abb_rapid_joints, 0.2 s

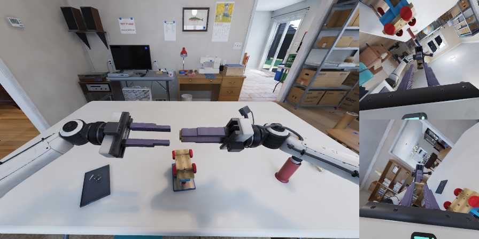R joints 63 56 -69 108 -17 41 -22, 432 -17 260, 0 100 1, 44 1 -90, 29. L joints 47 53 -45 108 143 -51 -95, 431 40 260, -1 -100 -4, 90 -3 44, 33. Torso joints 263. Base. Camera 159 0 492, 84 0 -54, 0 -100 0
T_ROB_R: MoveAbsJ [63.3,56.2,-69.1,108.3,-17.2,41.1,-22.2], vmax, fine, tool0;
T_ROB_R: g_MoveTo 29.4;
T_ROB_L: MoveAbsJ [47.1,52.8,-45.2,107.8,143.4,-50.7,-95.3], vmax, fine, tool0;
T_ROB_L: g_MoveTo 33.4;
Set_torso [262.7];
Set_base [0.0,0.0,0.0];

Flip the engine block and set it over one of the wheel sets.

T_ROB_R: MoveAbsJ [63.6,56.2,-69.6,108.4,-18.3,40.9,-22.4], vmax, fine, tool0;
T_ROB_R: g_MoveTo 19.5;
T_ROB_L: MoveAbsJ [54.9,57.7,-47.0,107.1,138.9,-57.4,-87.1], vmax, fine, tool0;
Set_base [-0.1,0.0,0.0];
